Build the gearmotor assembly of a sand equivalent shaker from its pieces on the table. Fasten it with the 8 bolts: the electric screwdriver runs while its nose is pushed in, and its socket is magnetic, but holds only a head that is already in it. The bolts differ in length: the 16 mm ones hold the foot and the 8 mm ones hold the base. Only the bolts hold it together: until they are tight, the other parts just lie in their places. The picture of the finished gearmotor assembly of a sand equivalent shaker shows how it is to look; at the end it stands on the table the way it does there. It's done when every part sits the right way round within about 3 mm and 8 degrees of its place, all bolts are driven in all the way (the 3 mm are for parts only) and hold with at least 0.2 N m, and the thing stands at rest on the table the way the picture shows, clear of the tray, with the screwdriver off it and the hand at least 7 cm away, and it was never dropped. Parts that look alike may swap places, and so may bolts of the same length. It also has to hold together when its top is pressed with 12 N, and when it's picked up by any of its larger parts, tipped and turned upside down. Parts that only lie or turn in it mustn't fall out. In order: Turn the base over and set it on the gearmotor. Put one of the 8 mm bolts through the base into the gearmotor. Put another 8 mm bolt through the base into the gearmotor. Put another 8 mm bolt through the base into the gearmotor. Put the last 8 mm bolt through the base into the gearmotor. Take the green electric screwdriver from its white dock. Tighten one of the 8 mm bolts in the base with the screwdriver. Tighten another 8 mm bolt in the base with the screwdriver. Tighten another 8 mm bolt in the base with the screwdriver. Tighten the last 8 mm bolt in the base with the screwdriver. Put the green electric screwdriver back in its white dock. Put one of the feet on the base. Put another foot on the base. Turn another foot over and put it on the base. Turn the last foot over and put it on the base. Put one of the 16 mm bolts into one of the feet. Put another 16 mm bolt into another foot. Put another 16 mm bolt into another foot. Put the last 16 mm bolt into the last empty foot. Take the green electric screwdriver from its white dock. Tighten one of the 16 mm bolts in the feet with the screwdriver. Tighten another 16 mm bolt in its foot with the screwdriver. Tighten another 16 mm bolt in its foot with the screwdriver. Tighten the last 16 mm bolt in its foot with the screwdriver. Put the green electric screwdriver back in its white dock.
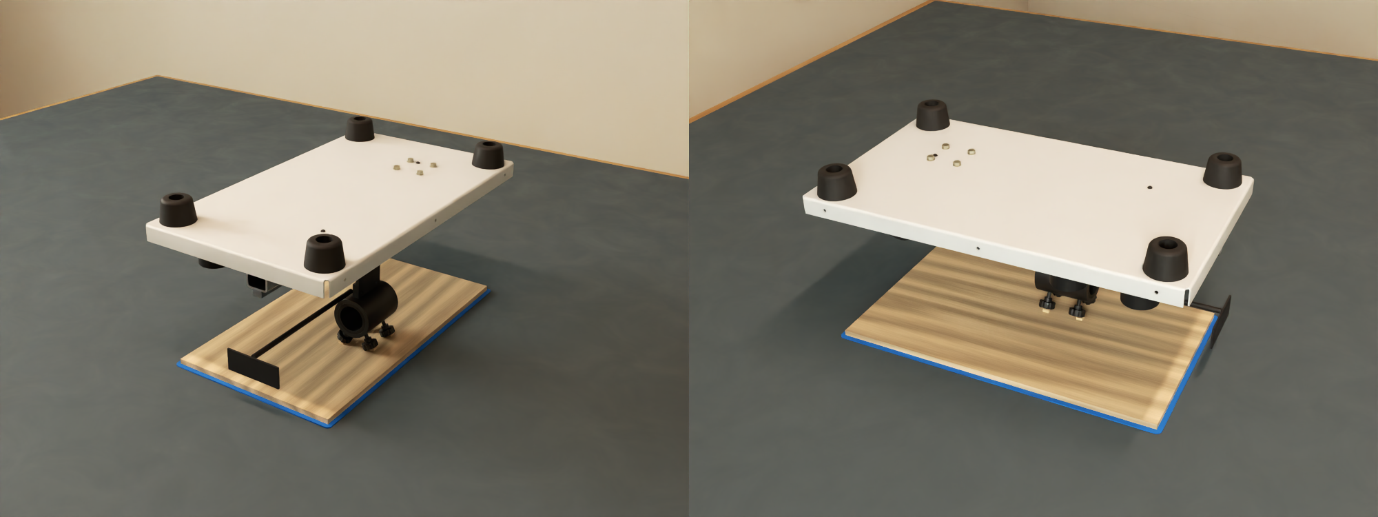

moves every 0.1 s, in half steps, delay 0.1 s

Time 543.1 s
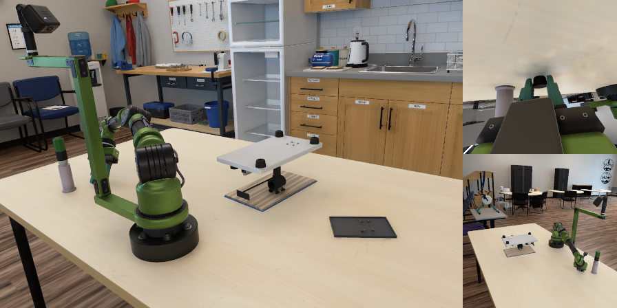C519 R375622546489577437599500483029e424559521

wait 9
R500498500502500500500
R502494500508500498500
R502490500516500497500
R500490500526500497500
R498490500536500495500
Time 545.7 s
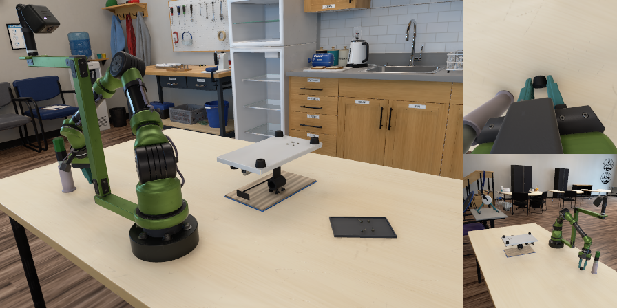C519 R376619546508591541599499483029e427519501

R500506500534500495500e484514505
R498506500532500495500e487522515
R498504502524500497500e491522514
R498504500516500499514e494518512
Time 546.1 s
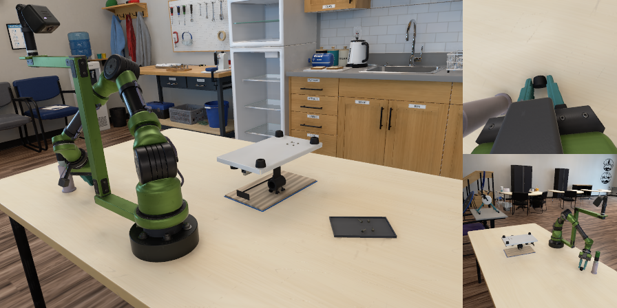C519 R376620546511578561599499483029e424523503

R500502500508500500507
hold
hold
hold
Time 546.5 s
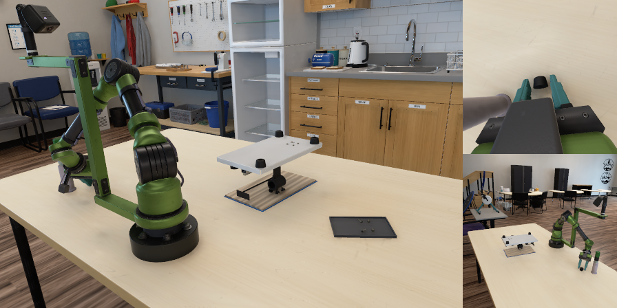C519 R375620546511575565599500483043e424524504

hold
R500502500496500500500
R500502502488500500500e521508517
R502502502476500503500
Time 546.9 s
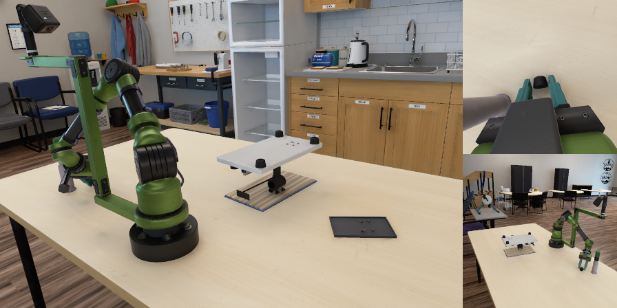C519 R375621546511576564599500483036e426524506

R502500502460502507500e553514532
R500498502450502508500
R500500502446500510500
R500502502446498510500
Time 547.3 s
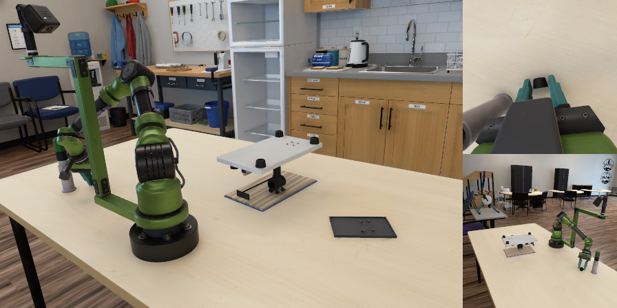C519 R376621546508593537598499482036e437528513

R502504502444500510500
R502502500444500510500
R500502498444500510500
R500502498444500508500
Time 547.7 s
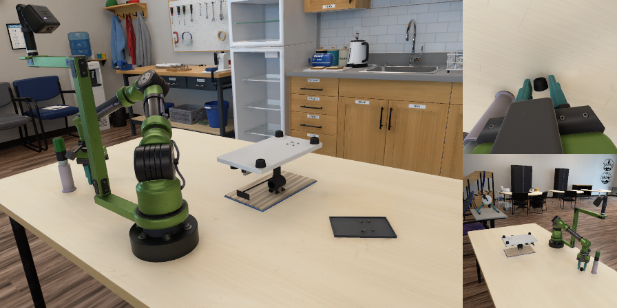C519 R376621547499600495598500482036e442539519

R500502500446498508500
R500502500446498510500
R502502502448500508500
R502502504454500506500e450580504
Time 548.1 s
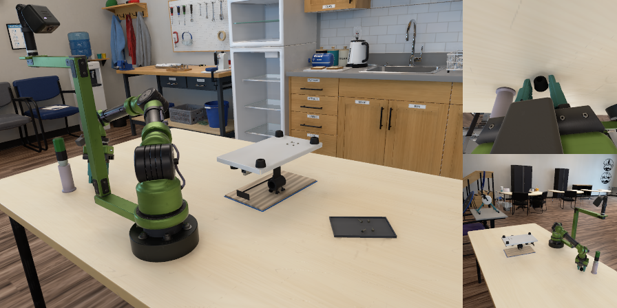C519 R376622547492589455599500483036e435554523

R502502504468500505500
R500502502480500505500
hold
R500500500498500500500
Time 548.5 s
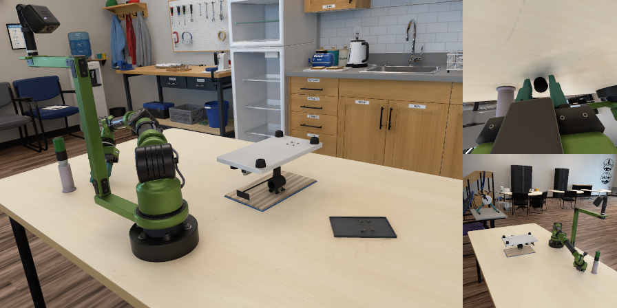C519 R376622547489577437599500483036e428565522

hold
hold
hold
hold
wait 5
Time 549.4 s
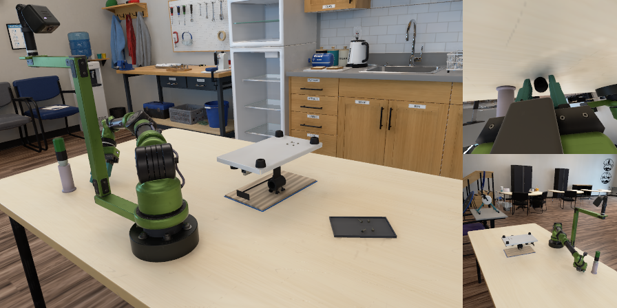C519 R376622547489577437599500483036e428565522

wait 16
R500502500500500500496
hold
hold
hold
R500500500500500500496
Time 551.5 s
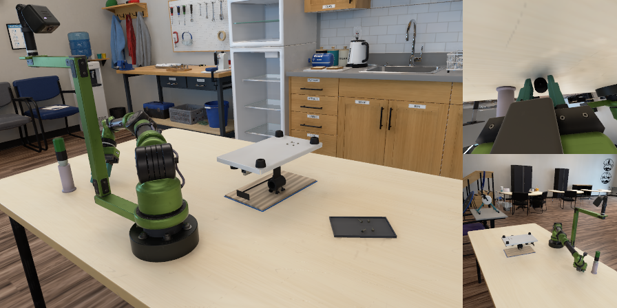C519 R376622547489577437599500483032e428565522

hold
R500500500500500500496
hold
hold
hold
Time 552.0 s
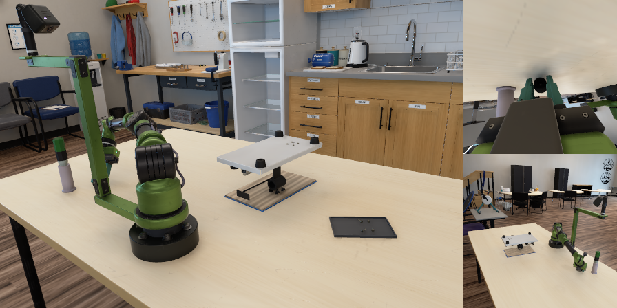C519 R376622547489577437599500483027e428565522

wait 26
R500494500
R500482500
R510468498502504496500
R528456493506508488500
R550452488509516478500
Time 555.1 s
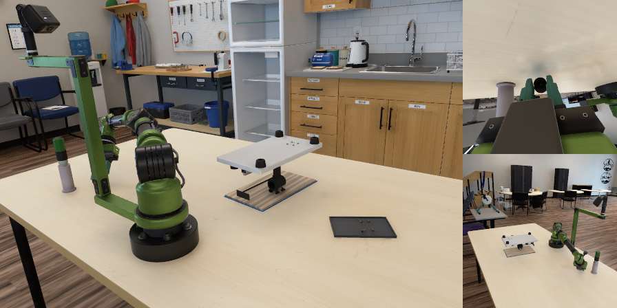C519 R377617547490578438598498481027e433557523

R571454481513522468500
R585460477517526461500e581414485
R589466475517528461500
R591468475519528461500
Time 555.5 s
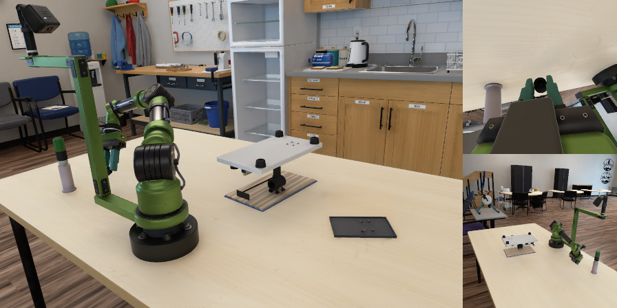C519 R393608542500585448590477463027e450539520

R593468475519528461500
R593468473521528461500
R595468468521526459500e534430447
R595468466521526459500
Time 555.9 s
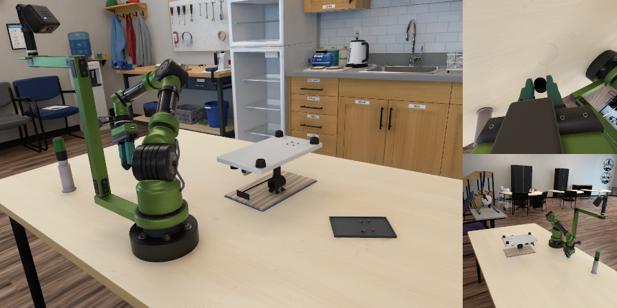C519 R414600536516590460571461441027e460521509

R593466467521524459500
R595466466521524459500
R597466468521524459500e506448436
R597464468523522459500
